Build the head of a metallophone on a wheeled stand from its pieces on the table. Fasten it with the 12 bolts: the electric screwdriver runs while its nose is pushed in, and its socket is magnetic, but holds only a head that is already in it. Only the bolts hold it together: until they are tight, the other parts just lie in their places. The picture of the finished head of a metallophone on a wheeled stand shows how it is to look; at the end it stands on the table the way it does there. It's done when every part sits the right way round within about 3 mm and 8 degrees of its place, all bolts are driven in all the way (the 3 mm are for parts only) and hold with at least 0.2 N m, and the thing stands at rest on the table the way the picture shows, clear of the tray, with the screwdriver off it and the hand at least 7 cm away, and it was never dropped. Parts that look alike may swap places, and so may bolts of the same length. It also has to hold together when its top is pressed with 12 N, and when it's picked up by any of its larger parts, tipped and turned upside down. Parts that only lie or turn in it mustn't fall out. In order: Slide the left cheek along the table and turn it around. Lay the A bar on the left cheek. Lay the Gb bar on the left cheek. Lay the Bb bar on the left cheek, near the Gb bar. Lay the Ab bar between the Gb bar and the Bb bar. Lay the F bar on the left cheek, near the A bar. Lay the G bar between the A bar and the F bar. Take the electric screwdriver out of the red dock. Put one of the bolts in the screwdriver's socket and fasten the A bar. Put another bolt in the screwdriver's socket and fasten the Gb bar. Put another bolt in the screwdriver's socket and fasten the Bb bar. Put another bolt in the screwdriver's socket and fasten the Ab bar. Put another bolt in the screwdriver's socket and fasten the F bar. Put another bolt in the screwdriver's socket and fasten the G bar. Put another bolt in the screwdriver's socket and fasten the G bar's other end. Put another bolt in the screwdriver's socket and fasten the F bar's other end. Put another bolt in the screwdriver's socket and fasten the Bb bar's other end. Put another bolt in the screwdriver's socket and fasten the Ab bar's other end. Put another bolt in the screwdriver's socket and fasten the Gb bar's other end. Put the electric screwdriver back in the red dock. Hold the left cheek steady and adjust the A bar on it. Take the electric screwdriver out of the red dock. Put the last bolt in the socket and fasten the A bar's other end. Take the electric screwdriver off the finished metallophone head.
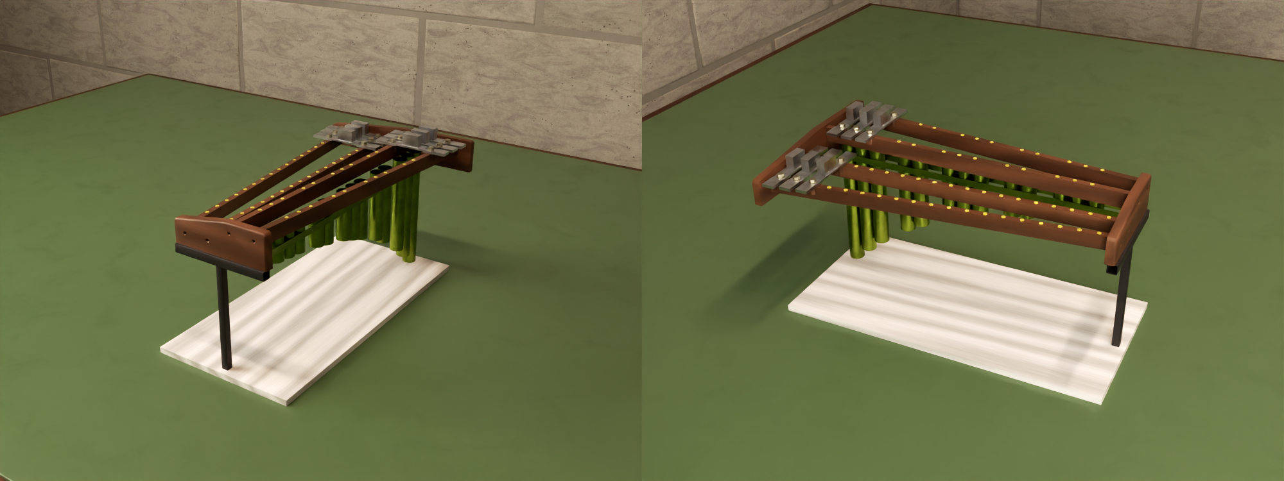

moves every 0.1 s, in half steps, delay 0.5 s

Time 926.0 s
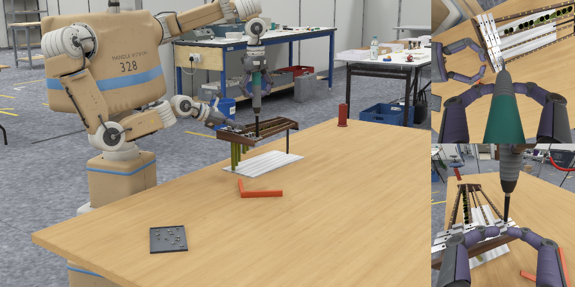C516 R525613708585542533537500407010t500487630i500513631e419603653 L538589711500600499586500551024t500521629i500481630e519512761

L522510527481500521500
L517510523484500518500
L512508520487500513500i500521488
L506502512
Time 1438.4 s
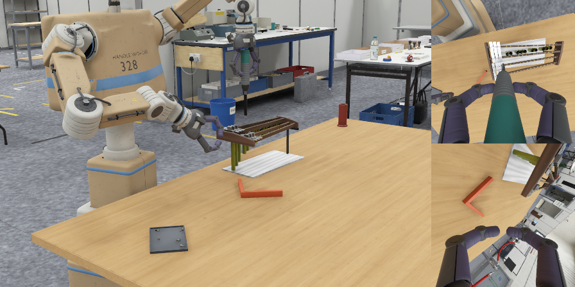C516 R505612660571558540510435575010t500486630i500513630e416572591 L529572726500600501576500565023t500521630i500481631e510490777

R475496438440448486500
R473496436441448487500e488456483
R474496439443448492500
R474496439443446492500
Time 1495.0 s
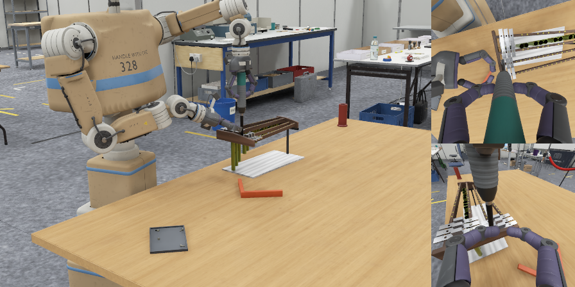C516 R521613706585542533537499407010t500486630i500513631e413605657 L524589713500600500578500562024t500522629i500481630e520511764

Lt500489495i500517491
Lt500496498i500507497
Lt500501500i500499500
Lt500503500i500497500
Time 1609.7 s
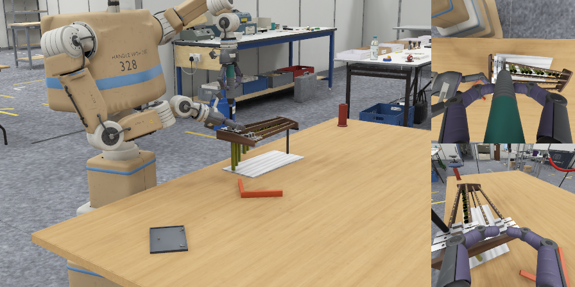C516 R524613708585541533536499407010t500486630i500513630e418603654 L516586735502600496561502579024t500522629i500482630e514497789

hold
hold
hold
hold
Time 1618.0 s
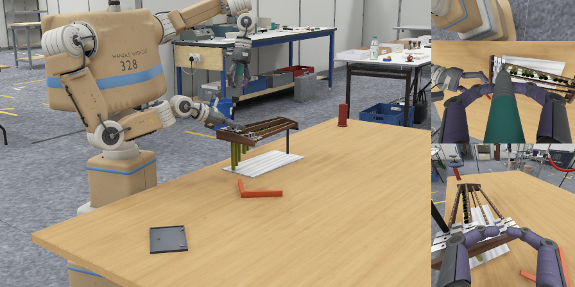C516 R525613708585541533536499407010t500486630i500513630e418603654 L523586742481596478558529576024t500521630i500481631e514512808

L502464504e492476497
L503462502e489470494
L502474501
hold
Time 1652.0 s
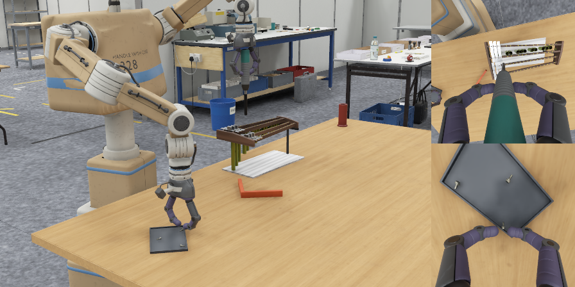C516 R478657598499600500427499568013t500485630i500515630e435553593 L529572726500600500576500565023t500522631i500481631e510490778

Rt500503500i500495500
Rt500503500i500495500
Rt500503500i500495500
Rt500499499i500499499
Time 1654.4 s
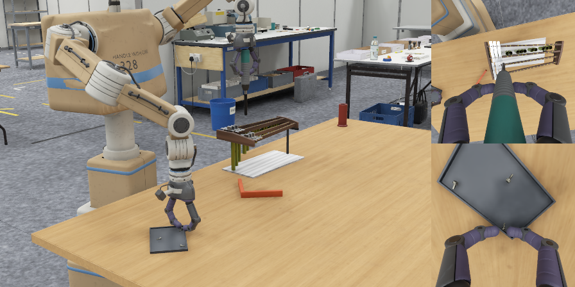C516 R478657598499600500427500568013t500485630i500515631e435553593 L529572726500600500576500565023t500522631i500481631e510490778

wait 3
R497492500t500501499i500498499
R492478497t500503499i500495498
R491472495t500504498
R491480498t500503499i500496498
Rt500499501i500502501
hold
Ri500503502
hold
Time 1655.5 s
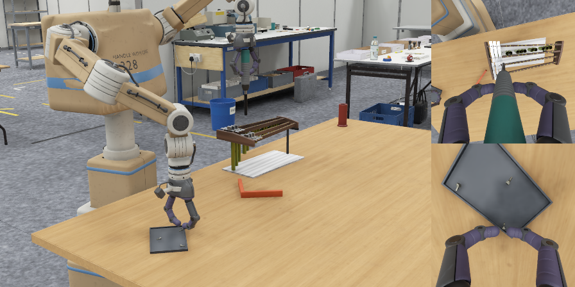C516 R477654597499600500427500568007t500487629i500511629e434552591 L529572726500600500576500565023t500522631i500481631e510490778

hold
hold
hold
hold
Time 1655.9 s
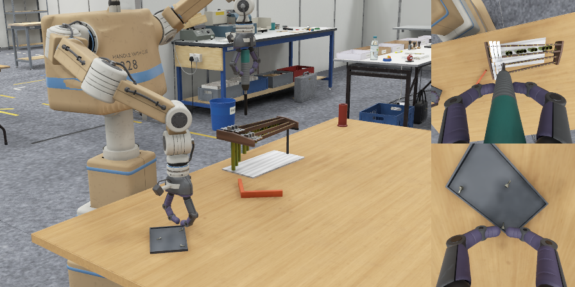C516 R477653597499600500427500568010t500487630i500513630e434551591 L529572726500600500576500565023t500522631i500481631e510490778

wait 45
R497498500501512498500
R494498498500530497500
R491496495501548496500
R488496493502562497500
R488498493502568497500
R488498493502574497500e483506492
R486498495505576496500
R486496492505576496500
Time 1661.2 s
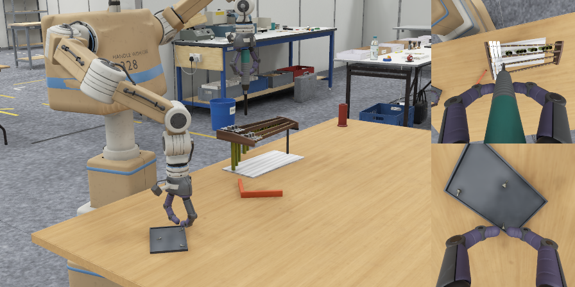C516 R476653596501600500442501582010t500487630i500513630e431552589 L529572726500600500576500565023t500522631i500481631e510490778

R486496492505576496500
R485498491507576498500
R486498492508576496500
R488496493508574496500
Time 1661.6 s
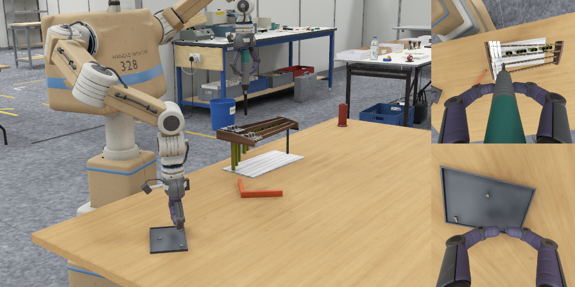C516 R474653595503600501484500599010t500487630i500513630e426554587 L529572726500600500576500565023t500522631i500481631e510490778

R488496493507576498500
R486498492508574499500
R488496493510574497500
R488496493510574497500
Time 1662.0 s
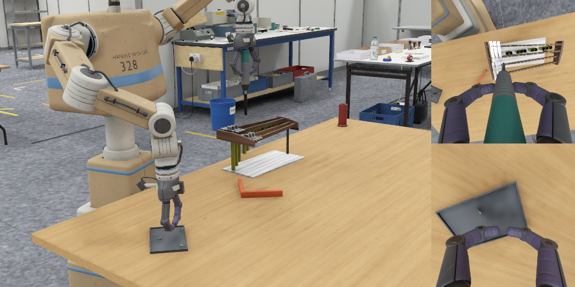C516 R472653593506600503538495592010t500487630i500513630e420556585 L529572726500600500576500565023t500522631i500481631e510490778

R486496492511574499500e481502495
R486496492513576500500
R488496493513576500500
R488498493511574499500
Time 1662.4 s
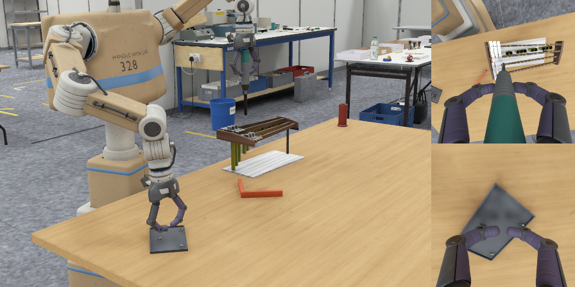C516 R469653590510599504581490558010t500487630i500513630e414558584 L529572726500600500576500565023t500522631i500481631e510490778

R488498493511574499500
R488496493513574500500
R488496493516574499500
R486498492516574499500
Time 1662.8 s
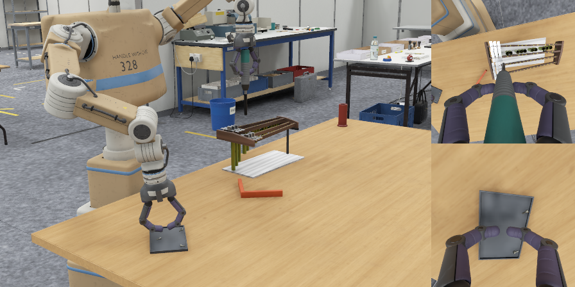C516 R467653588513599506599486506010t500487630i500513630e409559583 L529572726500600500576500565023t500522631i500481631e510490778

R486498492514572501500
R486498495514568501500e487500497
R489498494513560500500
R492496497510548500500
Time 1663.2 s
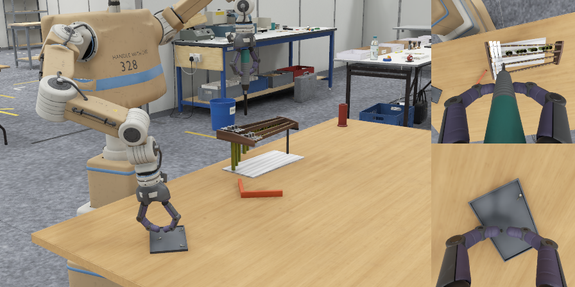C516 R465653586517598507584489446010t500487630i500513630e404560582 L529572726500600500576500565023t500522631i500481631e510490778

R494496498507530501500
R497496500503514500500
hold
hold
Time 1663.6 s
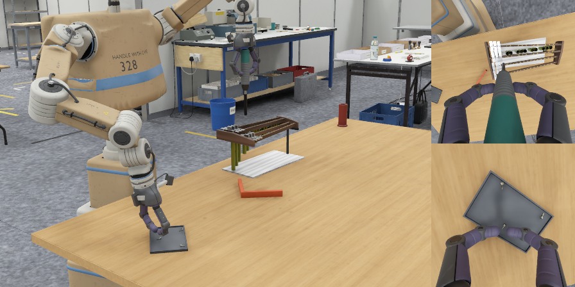C516 R462653584520598508552496415010t500487630i500513630e399561582 L529572726500600500576500565023t500522631i500481631e510490778

hold
hold
hold
hold
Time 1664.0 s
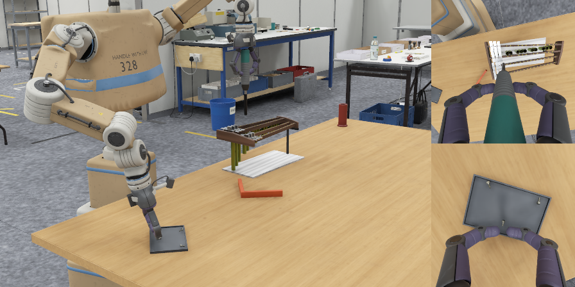C516 R462653584521597508535500406010t500487630i500513630e398561582 L529572726500600500576500565023t500522631i500481631e510490778

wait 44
R499498502
R502506504500496500500
R504518505500494500500
R504520505500496500500
R502516507
R499508504
hold
R499500502
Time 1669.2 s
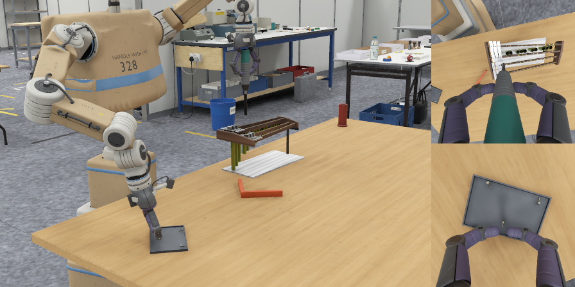C516 R462655584521597509537500407010t500487630i500513630e399562582 L529572726501600500576500565023t500522631i500481631e510490778

Rt500503501i500497501
Rt500505501i500496501
Ri500496501
Rt500503501i500496501
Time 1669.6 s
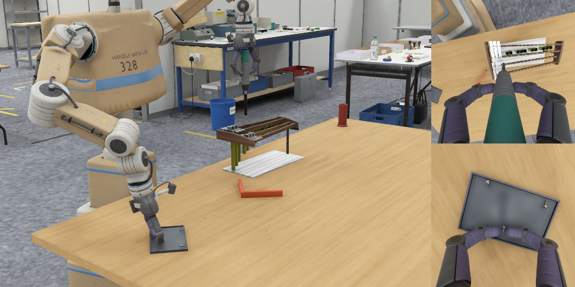C516 R463658585521597509538500407009t500487629i500513630e400563583 L529572726501600500576500565023t500522631i500481631e510490778

Rt500503501i500496501
Rt500503501i500496501
Rt500500499i500498499
Rt500502497i500494496
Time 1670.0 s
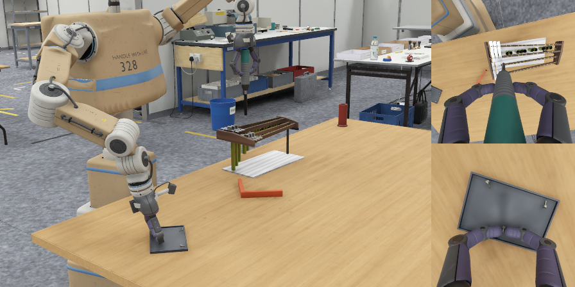C516 R463658584521597509538500407000t500492629i500509630e400563583 L529572726500600500576500565023t500522631i500481631e510490778

Rt500504496i500491494
Rt500505497
hold
hold
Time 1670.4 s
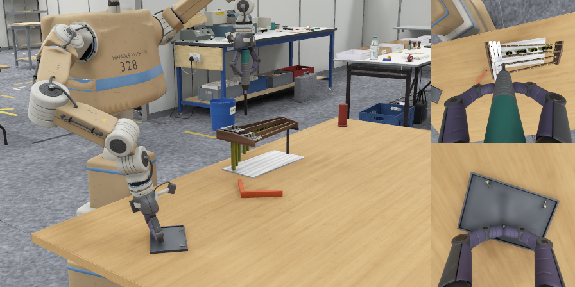C516 R463658584521597509538500407000t500493630i500507630e400563583 L529572726500600500576500565023t500522631i500481631e510490778

hold
hold
hold
hold
hold
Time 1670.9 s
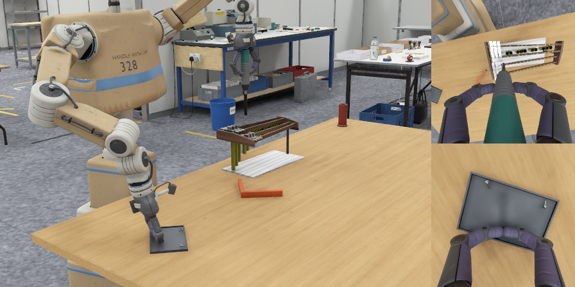C516 R463658584521597509538500407000t500493629i500507630e400563583 L529572726500600500576500565023t500522631i500481631e510490778

hold
R498496506500498500500 L496496499
R502480517504496498500 L482498484
R511462529506492495500 L466500466
R517462543510488490500 L451502449
R520474556514484488500 L442504437
R522482563515484487500 L439508432
R524484564517484485500 L440512433
R524484567517484485500 L445520440e489510436
R524482567517484485500 L457528454
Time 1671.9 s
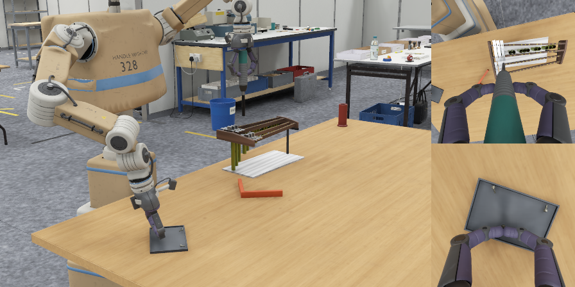C516 R464653588523596513542502409000t500493629i500507630e399562582 L524572721501600500576500565023t500522631i500481631e510490772

R524482567517486485500 L476534476
R525482565518488483500 L491536493
R524484567516488482500e508510506 L498524503
R524484567515488484500
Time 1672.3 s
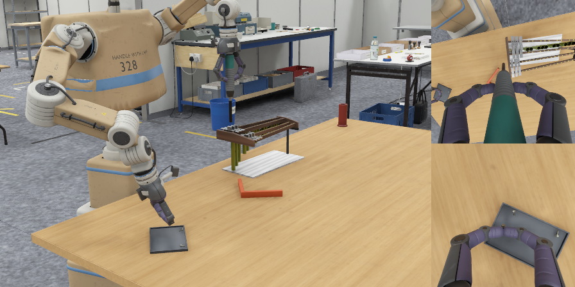C516 R470650601530592527552507415000t500493629i500507630e399564583 L512575706501600500576499565023t500522631i500481631e508492758

R523484566516488482500 L498496503
R519486563516490482500
R521486564516492482500
R523486566516494482500
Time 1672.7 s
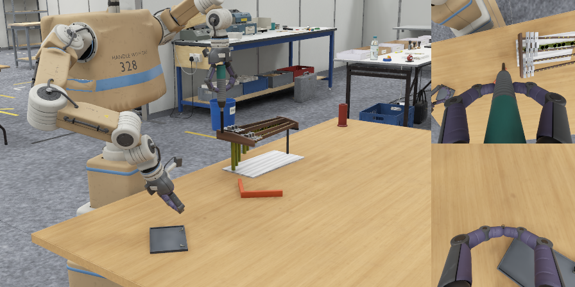C516 R476647617537583542563511423000t500493629i500507630e399566584 L508583701500600500576500565023t500522631i500481631e509496754

R523484568516494482500
R524484567516494482500
R525484570515494481500
R523484568515496481500
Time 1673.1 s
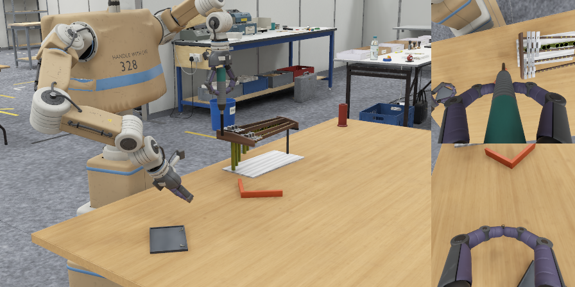C516 R480644629542574553569511428000t500493629i500507630e400570586 L508583700500600500576500565023t500522631i500481631e509496754

R524484564515498481500
R524484567515498481500
R523486566513500483500e513528525
R521486564513502483500
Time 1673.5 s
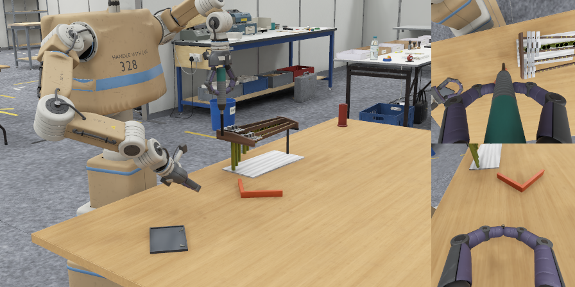C516 R486641643548561563574511433000t500493629i500507630e402576590 L508583701500600500576500565023t500522631i500481631e509496754

R520486566515502481500
R519486567515502481500
R523486568513504483500
R526486568513506483500
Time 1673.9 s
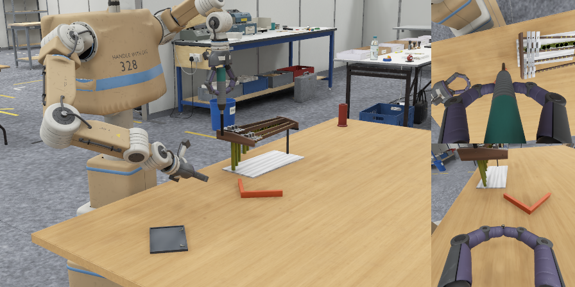C516 R492638659555546570576507436000t500493629i500507630e404582595 L508583701500600500576500565023t500522631i500481631e509496754

R524484567513506483500
R523484566512508484500
R523484566512510484500
R520486566511510483500
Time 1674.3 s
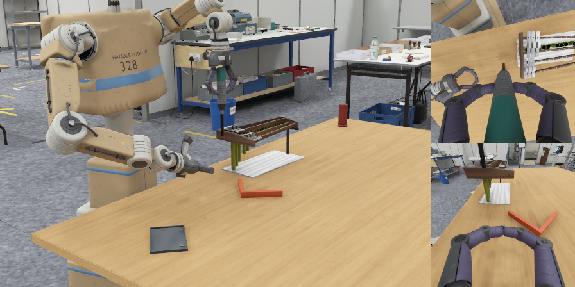C516 R496635671560533573576505435000t500493629i500506630e405589603 L508583701500600500576500565023t500522631i500481631e509496754

R521486564511510483500
R523486566511512486500e518524562
R521486562510512487500
R516486551507510488500
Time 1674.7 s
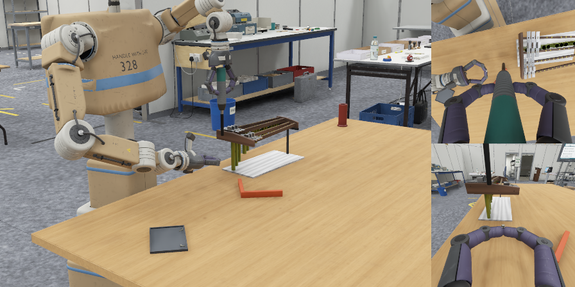C516 R502632686567516572573502431000t500493629i500506630e407597614 L508583701500600500576500565023t500522631i500481631e509496754

R508490529
R501494511501502498500
hold
hold
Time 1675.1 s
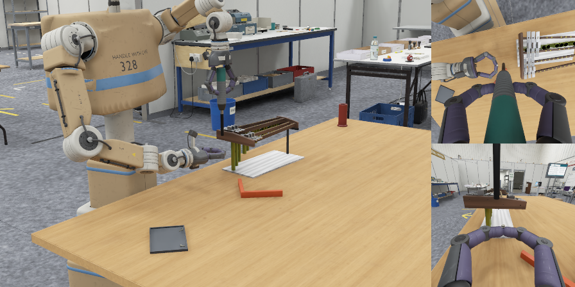C516 R507629699574503567567500426000t500493629i500506630e410602627 L508583701500600500576500565023t500522631i500481631e509496754

hold
hold
hold
Ri500491495
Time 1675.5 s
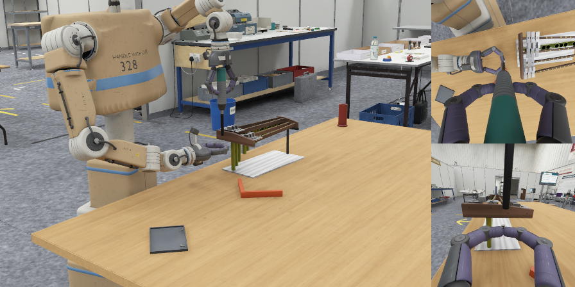C516 R509628703575499566566499425000t500493629i500506630e411603631 L508583701500600500576500565023t500522631i500481631e509496754

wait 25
Lt500487492
hold
hold
hold
Ri500491494
hold
hold
hold
hold
hold
hold
hold
hold
hold
hold
hold
hold
hold
hold
hold
hold
hold
hold
hold
hold
hold
L498500503
L499512507
L500524510
L499526507
L499520504
L498508503
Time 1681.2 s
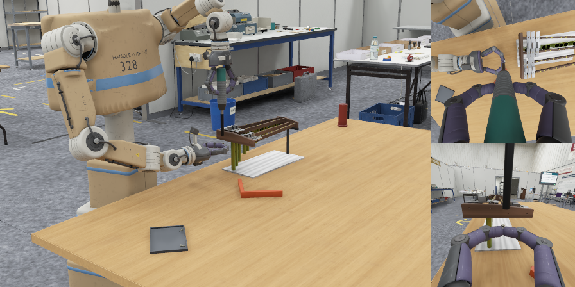C516 R509628703575500566566499425000t500493629i500506630e411603631 L508583701500600500576500565023t500522630i500481631e509496754

hold
hold
hold
hold
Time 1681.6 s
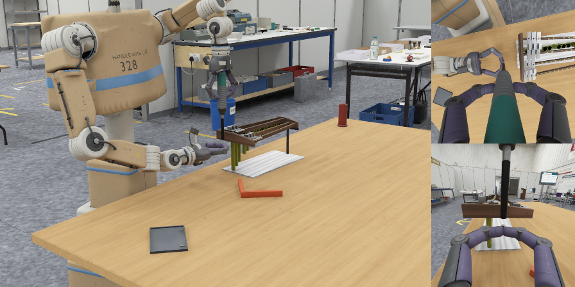C516 R509628703575500566566499425000t500493629i500506630e411603631 L508588702500600500576500565023t500522630i500481631e511499754

hold
hold
hold
hold
hold
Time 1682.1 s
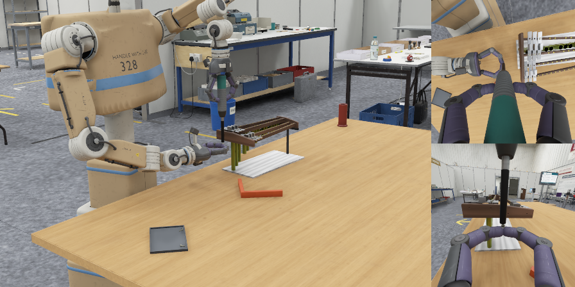C516 R509628703575500566566499425000t500493629i500506630e411603631 L508589702500600500576500565023t500522630i500481631e512500754

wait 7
L497498500
L500502500
L500502500
L497500500
L497498500500512500500
L497496500500528500500
L497496500500536500500
L497496500500538500500e492490497
L497496500500540500500
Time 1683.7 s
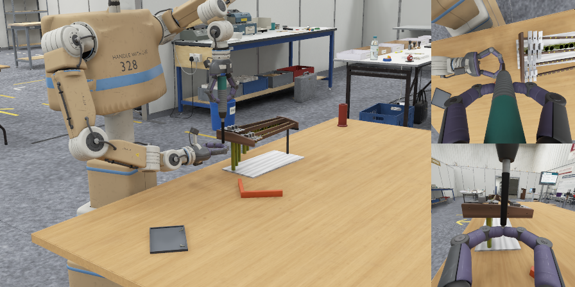C516 R509628703575500566566499425000t500493629i500506630e411603631 L508590702500600500576500565023t500522630i500481631e512500753

L497496500500540500500
L497496500498540499500
L496496502498540499500
L498496503500540500500
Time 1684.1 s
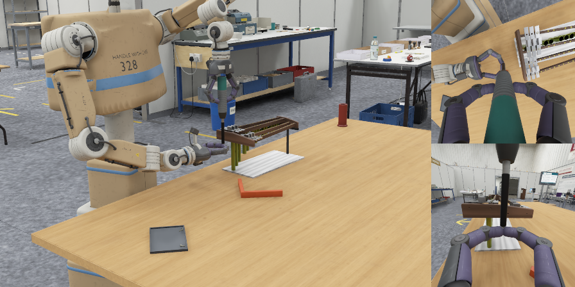C516 R509628703575500566566499425000t500493629i500506630e411603631 L508591702500600500587500549023t500522630i500482631e511499753

L498496503500540500500
L499496502500540500500
L497496500498540499500
L497498500498540499500
